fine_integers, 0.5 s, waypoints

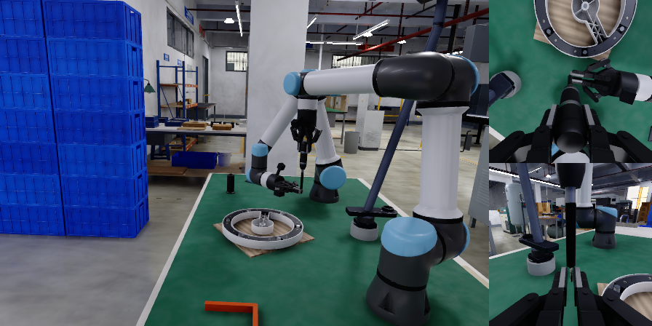R 251 -129 135, -65 76 0, 76 65 0, 8. L 236 -112 324, 0 -1 -100, 77 -64 1, 29. Camera 462 1150 542, 1 -97 -23, -100 -2 3
25100,-12876,13463,-6754,-14610,-6767,796,23613,-11166,32372,28373,13341,-26,2921

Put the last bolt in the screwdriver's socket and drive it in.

22102,-19673,14456,-3784,-15383,-3777,900,28205,-10974,30257,28374,13339,-26,14
